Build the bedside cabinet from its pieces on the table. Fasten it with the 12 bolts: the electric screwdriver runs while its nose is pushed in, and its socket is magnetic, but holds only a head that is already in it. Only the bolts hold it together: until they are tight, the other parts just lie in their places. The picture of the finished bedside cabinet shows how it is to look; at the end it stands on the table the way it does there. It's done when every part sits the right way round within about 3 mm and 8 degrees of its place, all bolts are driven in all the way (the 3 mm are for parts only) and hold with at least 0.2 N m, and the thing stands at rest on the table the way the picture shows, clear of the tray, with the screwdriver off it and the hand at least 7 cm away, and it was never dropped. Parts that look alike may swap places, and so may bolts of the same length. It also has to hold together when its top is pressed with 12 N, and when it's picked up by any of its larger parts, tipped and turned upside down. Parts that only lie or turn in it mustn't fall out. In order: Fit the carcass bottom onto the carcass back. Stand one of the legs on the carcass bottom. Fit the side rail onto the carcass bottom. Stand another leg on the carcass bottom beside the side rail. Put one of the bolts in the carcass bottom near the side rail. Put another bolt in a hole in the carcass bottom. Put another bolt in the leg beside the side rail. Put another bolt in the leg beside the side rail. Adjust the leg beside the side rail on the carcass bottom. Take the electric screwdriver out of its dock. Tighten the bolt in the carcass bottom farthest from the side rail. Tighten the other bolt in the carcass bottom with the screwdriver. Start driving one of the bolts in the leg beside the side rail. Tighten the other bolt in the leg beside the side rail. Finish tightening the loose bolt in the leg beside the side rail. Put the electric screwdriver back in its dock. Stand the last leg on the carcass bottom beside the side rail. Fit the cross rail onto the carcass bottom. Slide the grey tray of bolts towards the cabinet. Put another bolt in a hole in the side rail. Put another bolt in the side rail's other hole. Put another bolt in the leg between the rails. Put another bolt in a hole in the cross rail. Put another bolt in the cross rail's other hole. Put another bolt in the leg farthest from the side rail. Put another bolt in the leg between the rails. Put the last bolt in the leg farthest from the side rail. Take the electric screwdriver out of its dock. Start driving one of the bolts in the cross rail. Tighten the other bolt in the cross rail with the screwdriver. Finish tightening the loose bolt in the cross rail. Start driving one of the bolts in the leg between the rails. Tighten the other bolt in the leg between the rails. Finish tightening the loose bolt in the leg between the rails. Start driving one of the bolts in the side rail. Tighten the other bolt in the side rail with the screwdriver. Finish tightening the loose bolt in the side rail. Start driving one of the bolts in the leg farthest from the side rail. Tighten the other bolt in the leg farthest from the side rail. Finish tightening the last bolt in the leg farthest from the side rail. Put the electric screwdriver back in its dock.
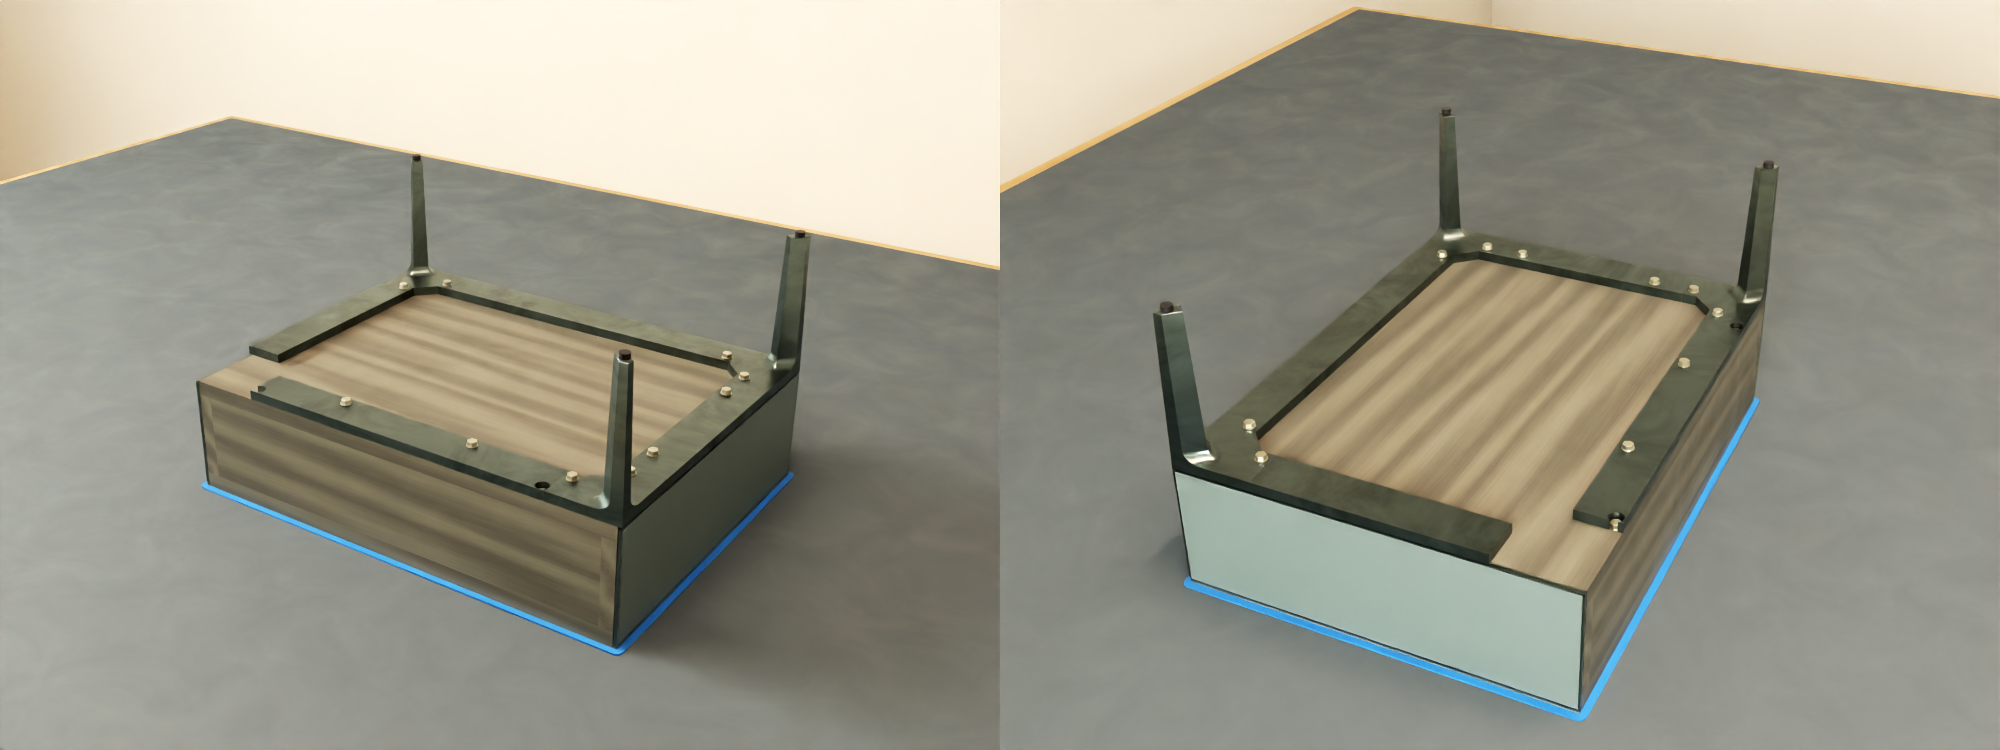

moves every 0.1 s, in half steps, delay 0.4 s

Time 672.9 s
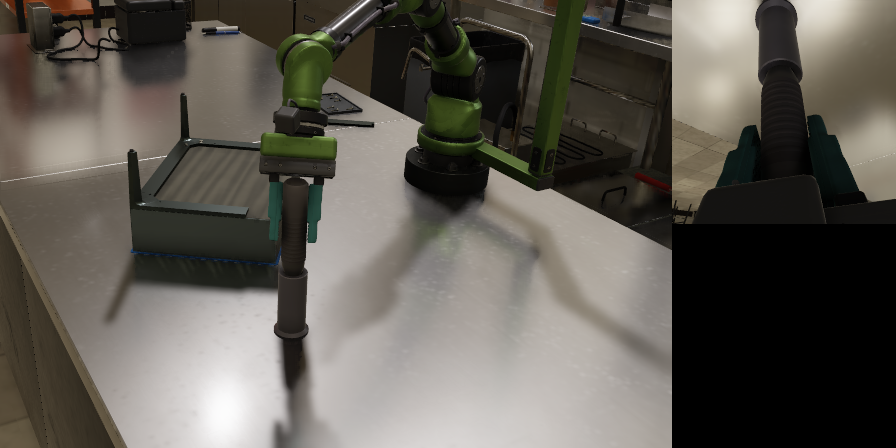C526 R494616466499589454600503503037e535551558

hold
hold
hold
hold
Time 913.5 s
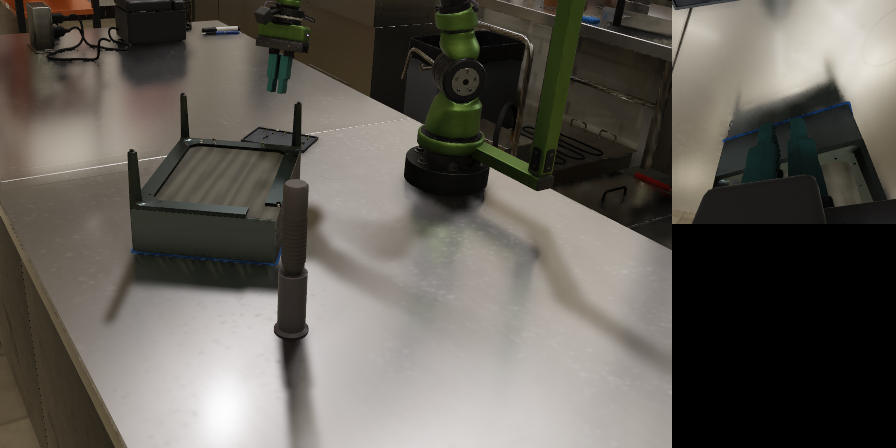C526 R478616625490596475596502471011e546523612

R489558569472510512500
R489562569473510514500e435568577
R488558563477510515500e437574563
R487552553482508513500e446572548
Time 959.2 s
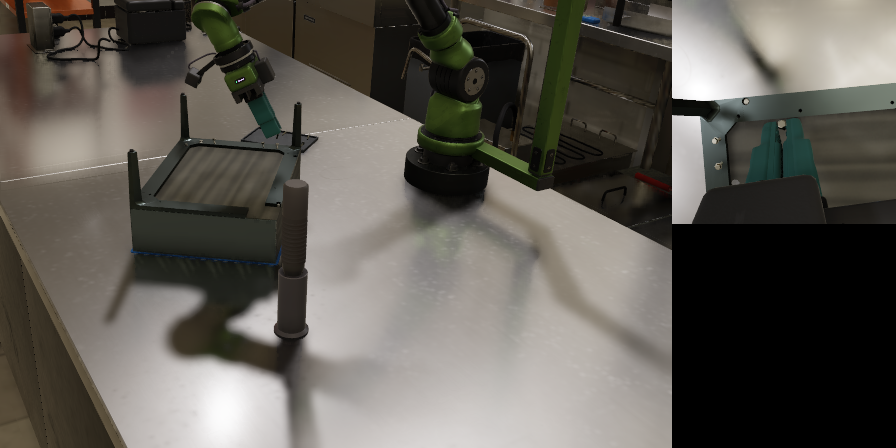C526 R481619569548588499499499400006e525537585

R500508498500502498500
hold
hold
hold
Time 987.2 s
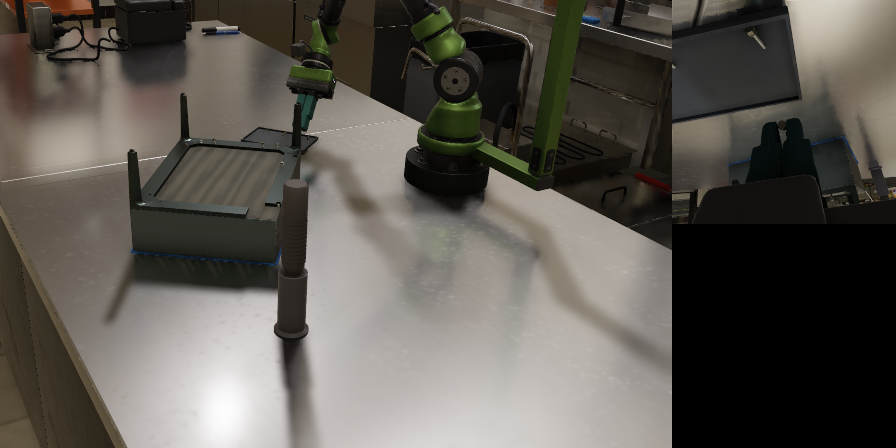C526 R489639642480580443594499465006e522536627

R485438441519526483500
R486444439517526481500
R488452433517526481500
R493460432517526481500
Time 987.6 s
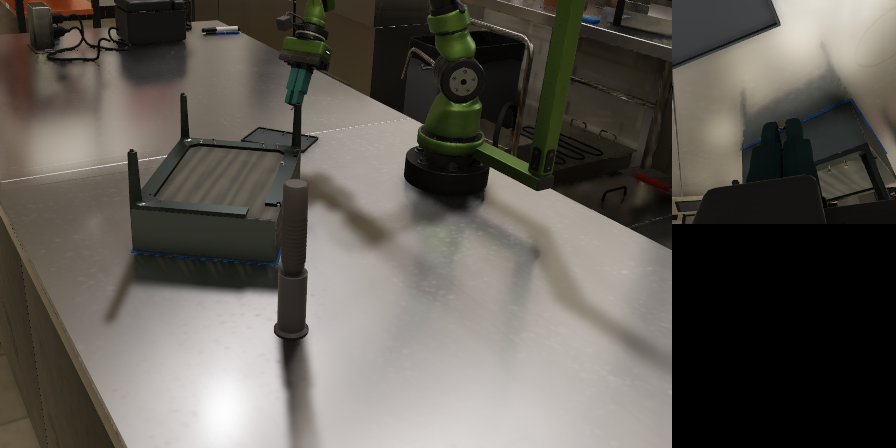C526 R485623631480589458586496450006e542524613

R495470430518528479500
R497478431516528478500
R497486429516526478500
R498494427516524478500
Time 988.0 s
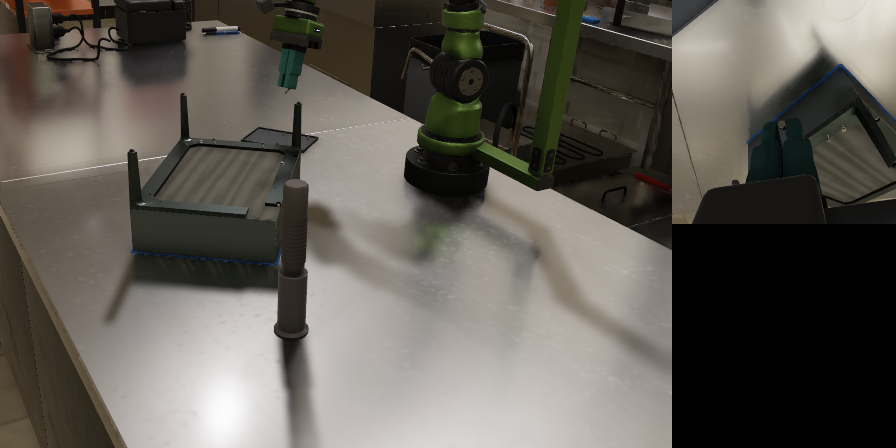C526 R483610618486596474575493434006e557521613

R500500425514524478500
R500508425512526476500
R498514423512526476500
R499520421512524476500
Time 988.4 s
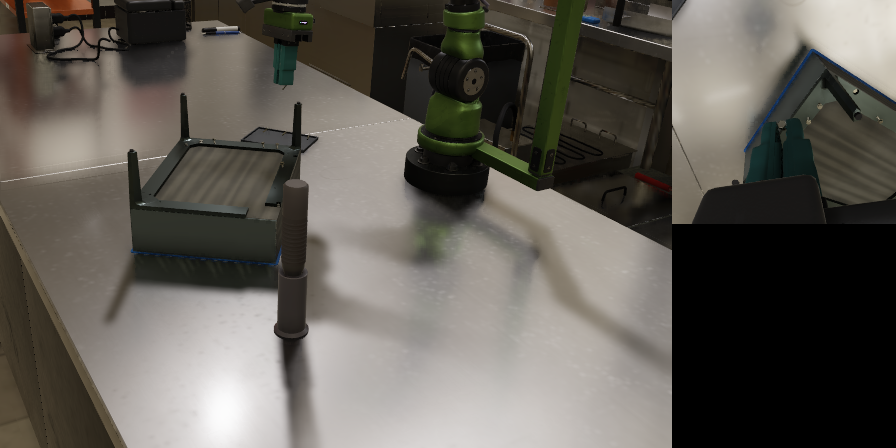C526 R482605603498599489560492420006e556521610

R501522419512524476500
R501526421510524475500
R499532419508524475500
R499536421508526475500
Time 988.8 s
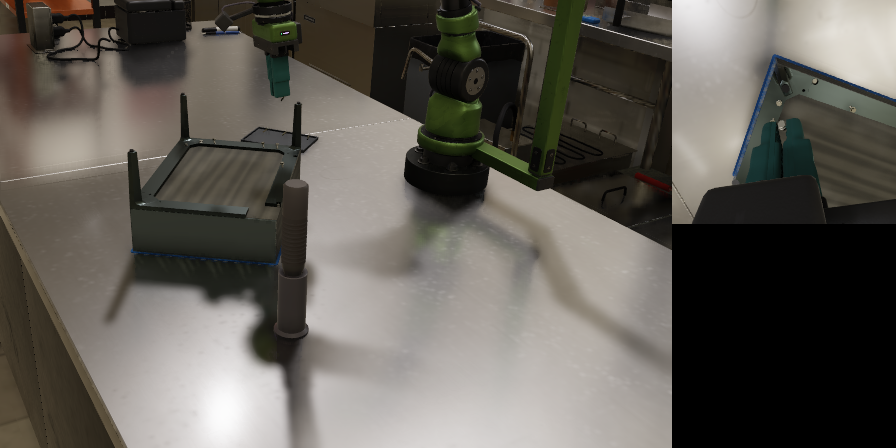C526 R482606587514599498542492410006e546524599

R500540423506526475500
R500542425506524475500
R500544427506524475500
R496540435503524478500
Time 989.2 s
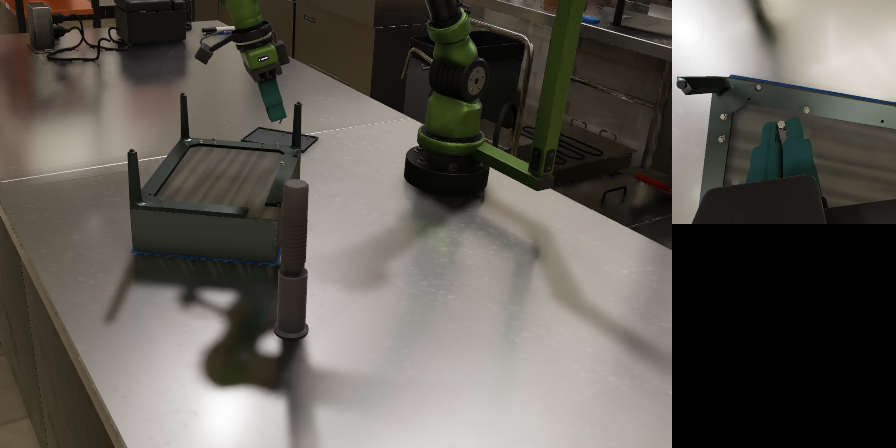C526 R482612569532595502524494403006e534532586

R495534442503520480500
R497526457502514486500
R500518474501510492500
R500508486499506496500
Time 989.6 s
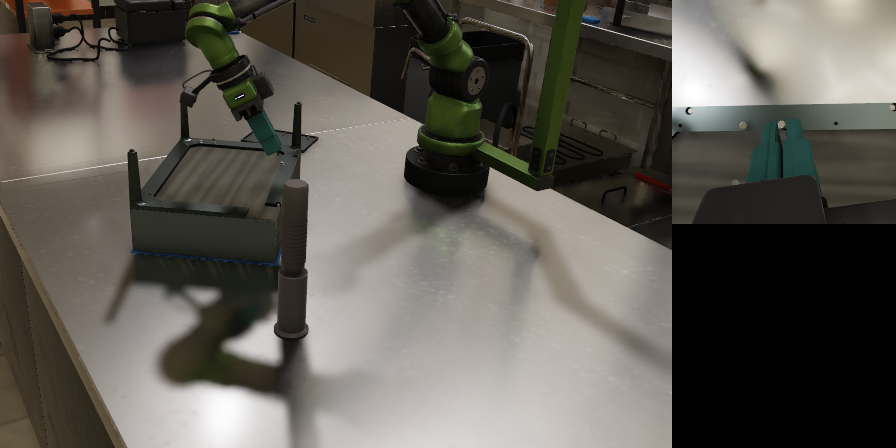C526 R482621553550586500505498400006e523544575

hold
hold
hold
hold
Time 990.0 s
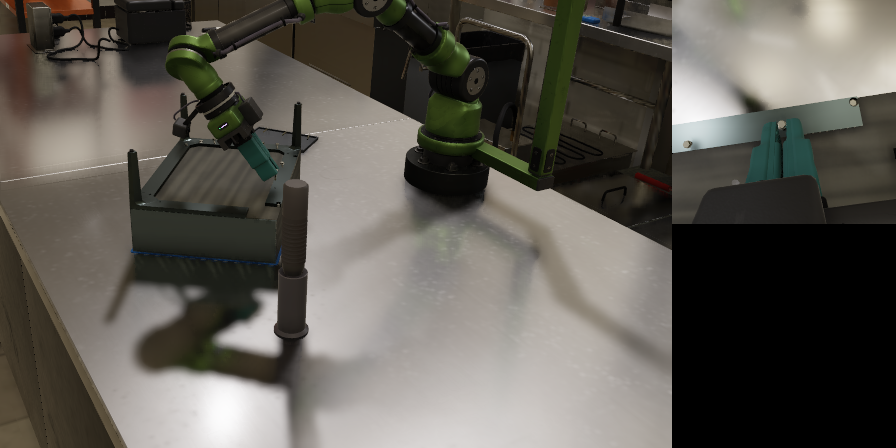C526 R482627543559580496493500400006e516554571

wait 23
R500502500
R500504500
R500506500
R498508500
R498508500
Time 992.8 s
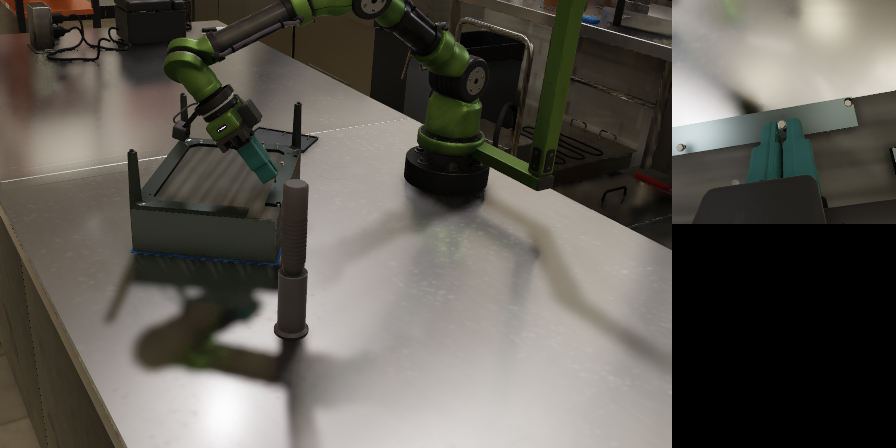C526 R482627543560580495492499400006e516554571

R498506500
R500506500
R500506500
hold
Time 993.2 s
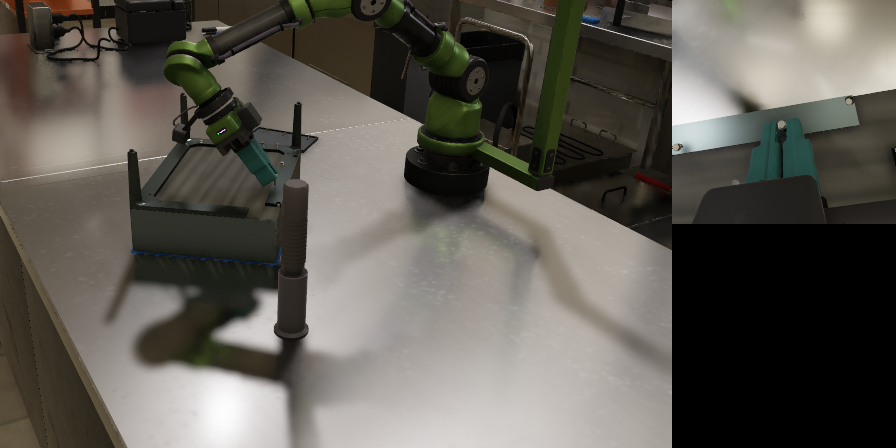C526 R481628543560580495492499400006e515555570

R500504500
hold
hold
hold
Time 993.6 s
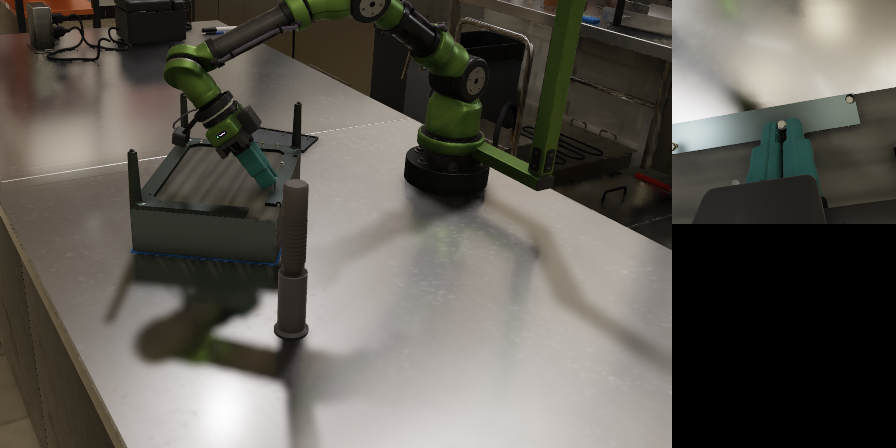C526 R481630543560580495492499400006e515556570

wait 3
R500500500500500500515
R500500500500500500506
hold
hold
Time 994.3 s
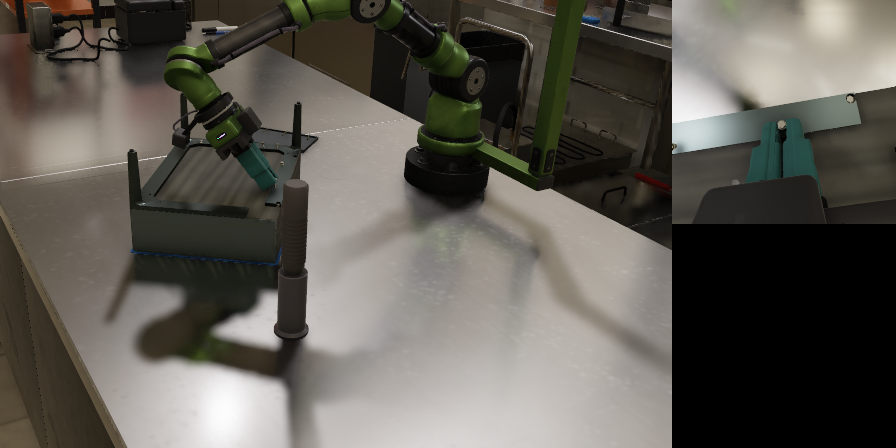C526 R481630543560580495492499400006e515556570

hold
hold
hold
hold
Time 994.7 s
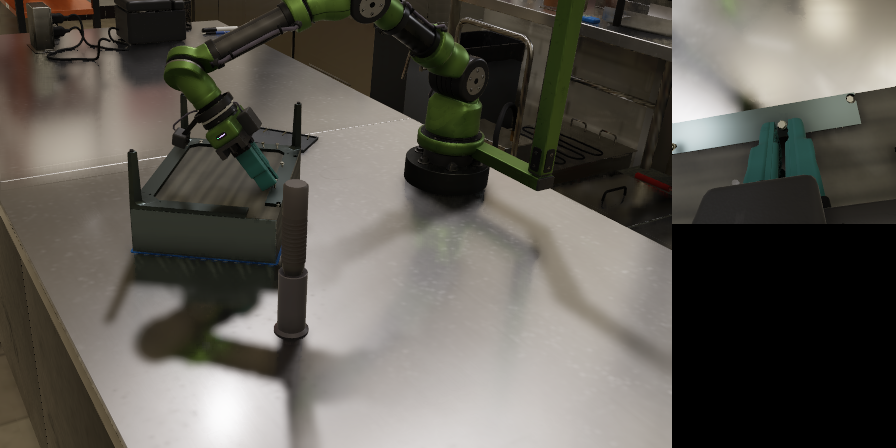C526 R481630543560580495492499400012e515556570

hold
hold
hold
hold
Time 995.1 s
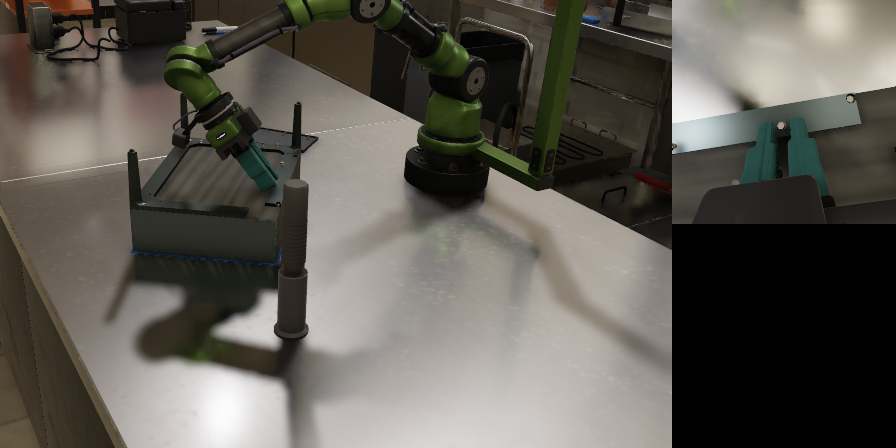C526 R481630543560580495492499400012e515556570

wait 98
R500496500
R502490500
R501480504502498502500
R500468512501496506500
R500458522500490512500
R503454533501484516500
R501454543503480521500
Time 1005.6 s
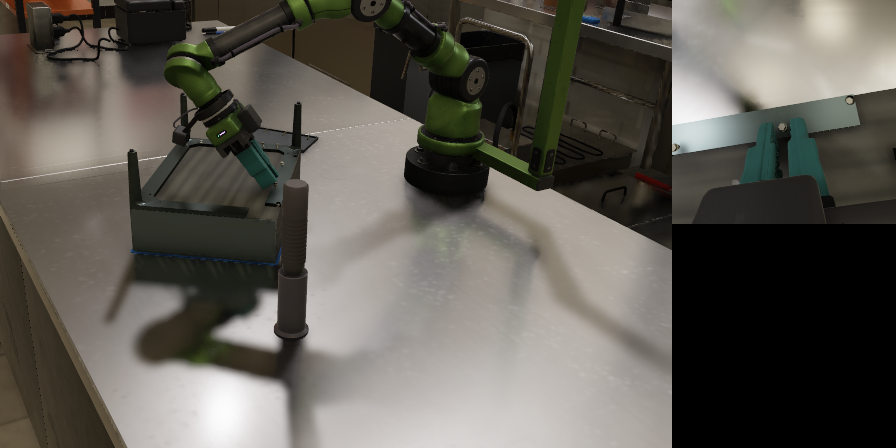C526 R482629543560580495492499400012e515555570

R500456553502478525500
R499458559500476526500
R501462559500474526500
R498466561498474526500
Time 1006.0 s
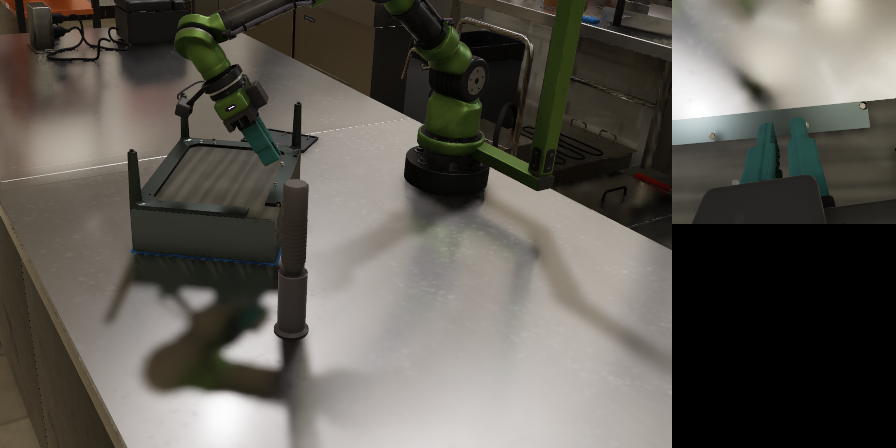C526 R482620548552586500501500400012e521548573

R496468562496474526503
R494472564496474526500
R491476565494472523500
R489480567493472521500
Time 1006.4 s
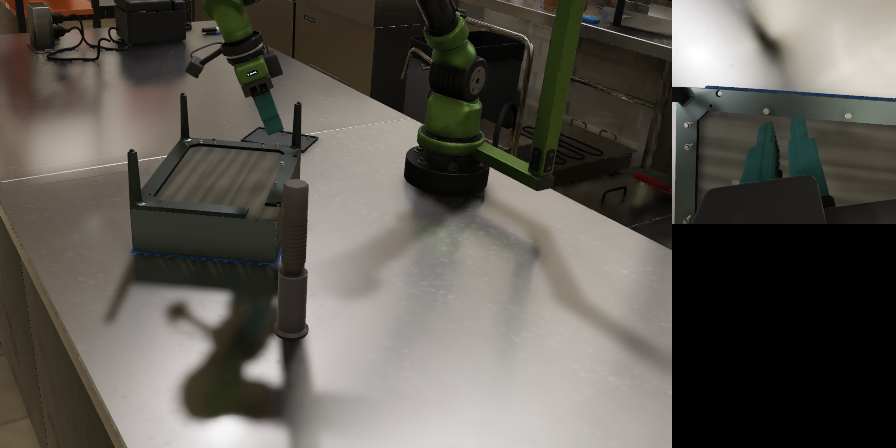C526 R482611561533594507519501402012e532536579

R491482569493472521496
R493486570491472521500
R493492572489472520500
R492498574487472520506
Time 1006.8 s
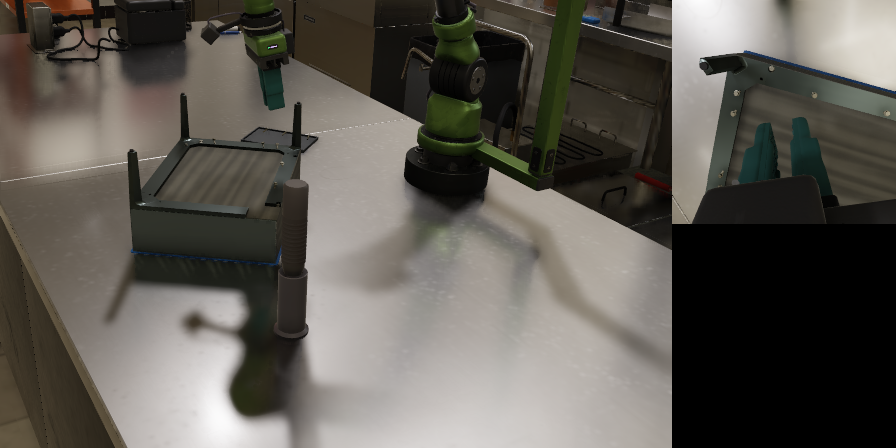C526 R480605575513599508538502408015e542527590

R492504576487472518514
R496510576487472518500
R500516575485472518500
R504522574483470516491
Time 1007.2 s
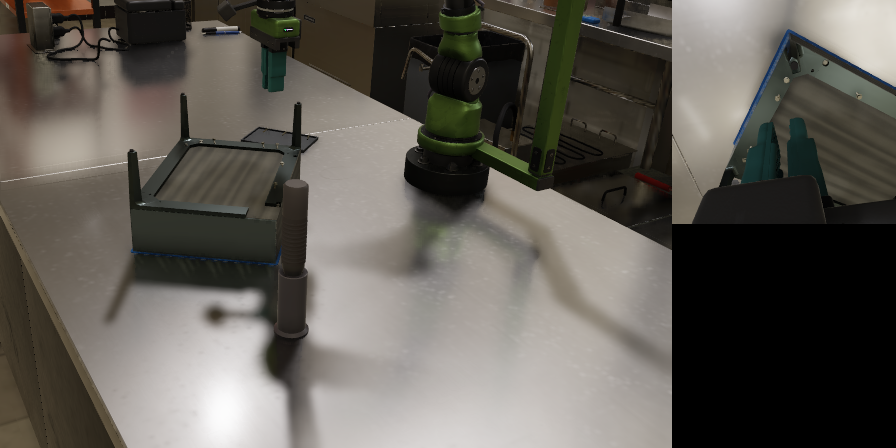C526 R478603590497600500556502417010e551522602

R506526576484470514500
R508532578482472513500
R512538579480472513500
R516544578480470513500
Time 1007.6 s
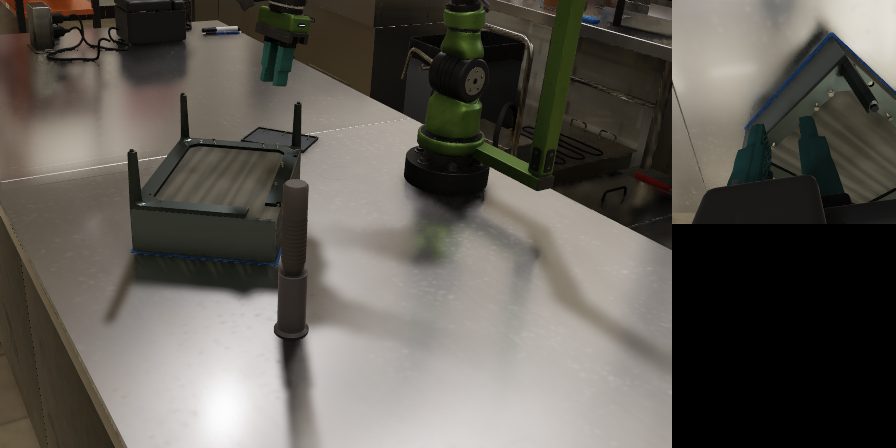C526 R477606606485598487572502431025e558521611

R518548578480470513500
R520552578478472511500
R520556576478472511500
R524560575478472509500
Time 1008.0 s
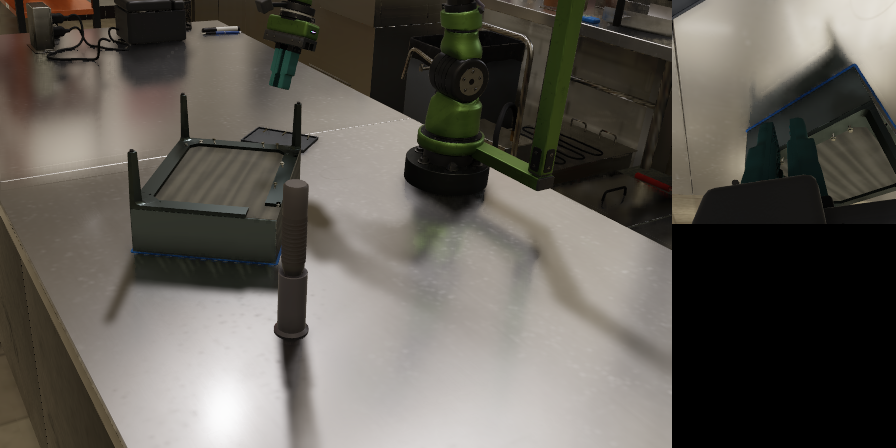C526 R479613623480593470585501447011e554521611

R529560573478474509500
R531560572477476506500
R531560570477478504500
R531556560479480505500e452576583
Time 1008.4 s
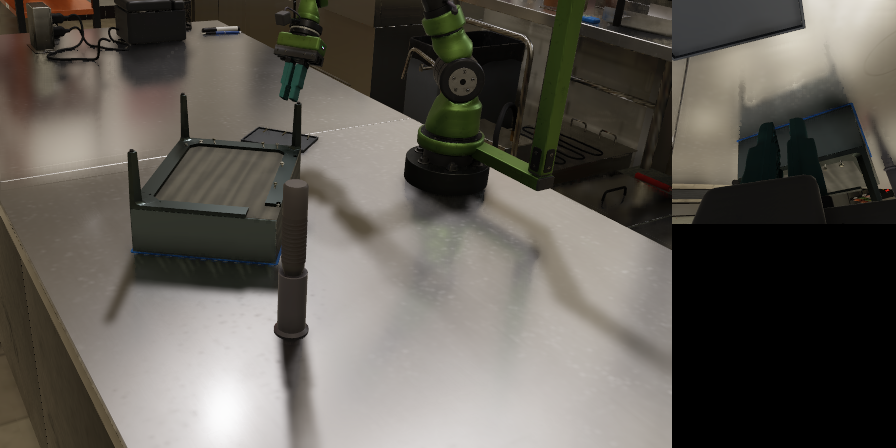C526 R483625640481585451594500465011e533528615

R531550549483482503500e458574560
R523538536489488502500e469558540
R514524525493492503500
R506512513496496501500e492520513
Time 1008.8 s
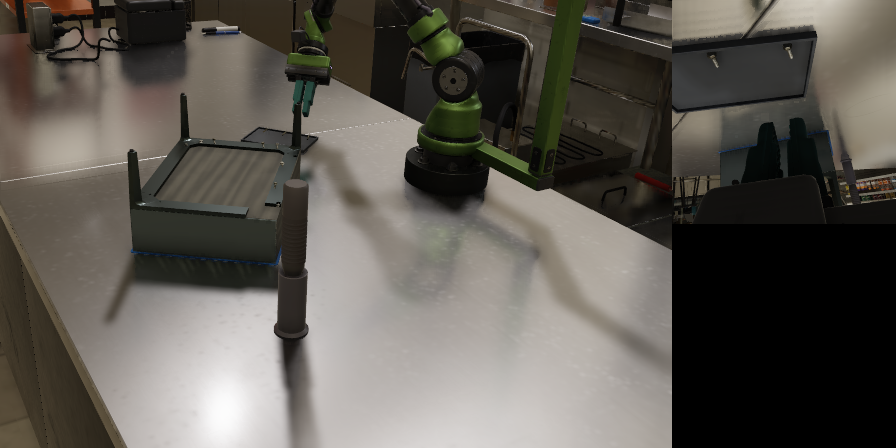C526 R490637655488574434598499482011e517542635

R503504505
hold
hold
hold
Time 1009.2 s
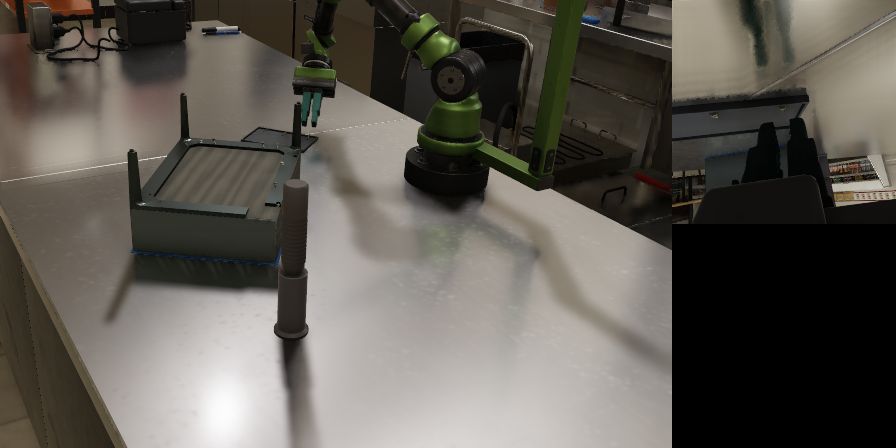C526 R494644662493568427600501490011e510555645

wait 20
R498502498
R499502492e492504489
R497506483
R494508475e482506475
R494510473
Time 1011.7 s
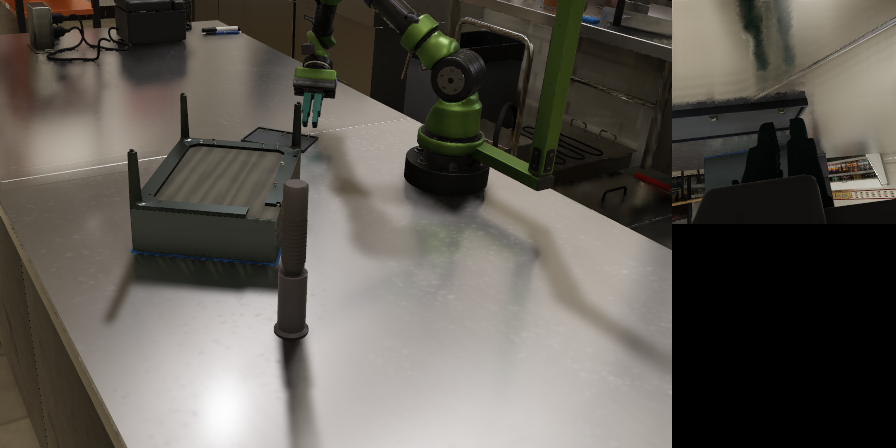C526 R494645662493568427600500490011e510556645

R494510475
R495508481
R498510489
R499510496
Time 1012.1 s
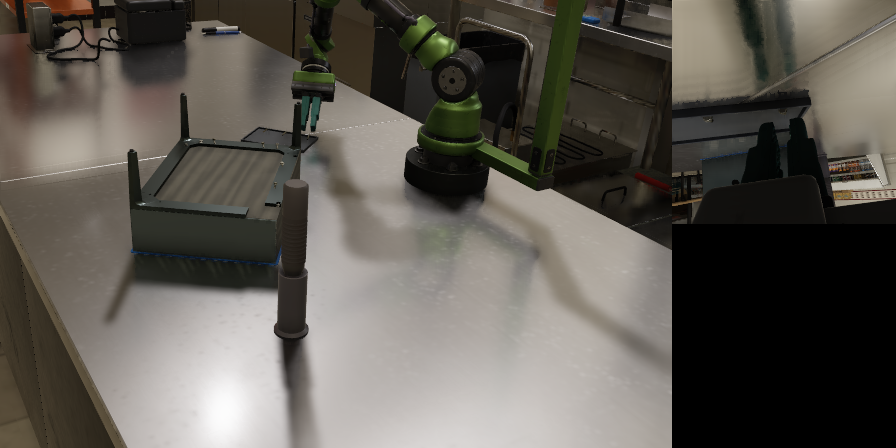C526 R493646658493568427600500490011e507557642

R500508498
R500504500
hold
hold
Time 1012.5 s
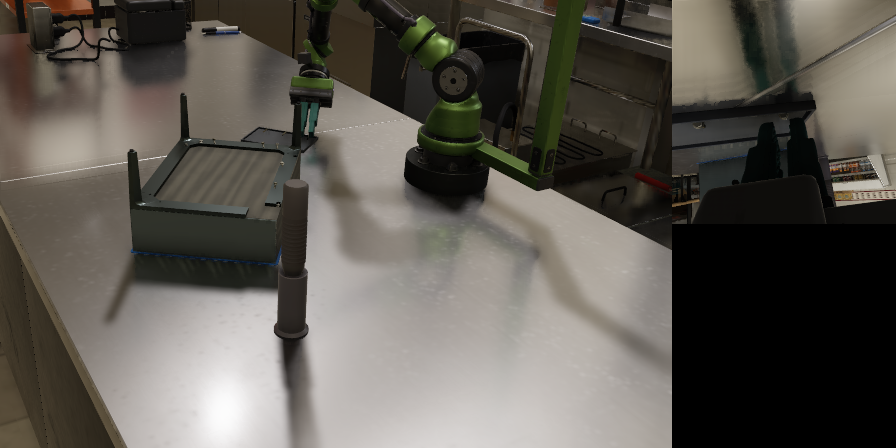C526 R492648655493568427600500490011e506557639

R500502500500500500489
hold
hold
hold
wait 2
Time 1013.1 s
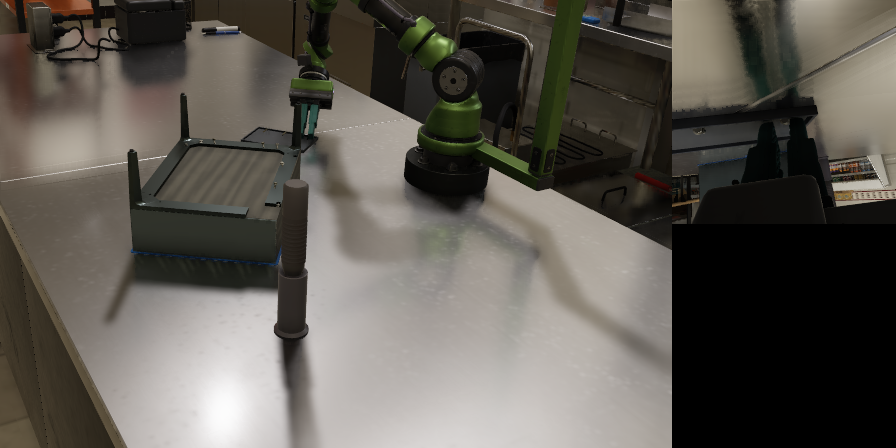C526 R492649655493568427600500490011e505558639

hold
hold
hold
hold
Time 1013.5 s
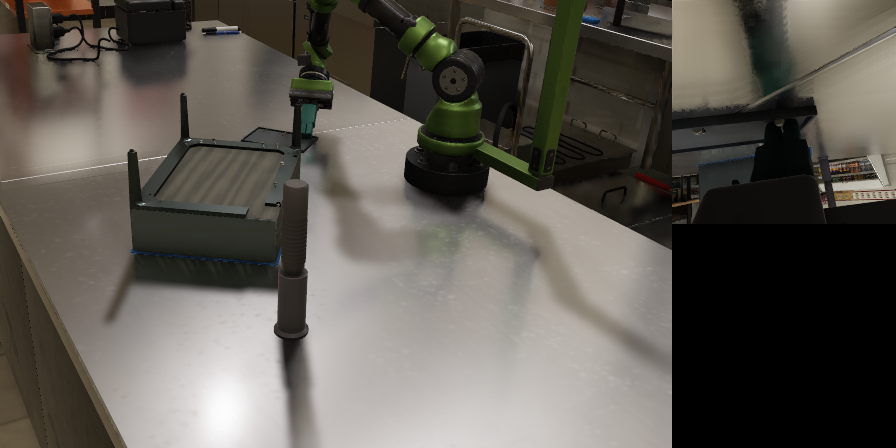C526 R492649655493568427600500490002e505558639

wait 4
R500500498
R499500494
R499500492
R499500492
R499500494
hold
hold
hold
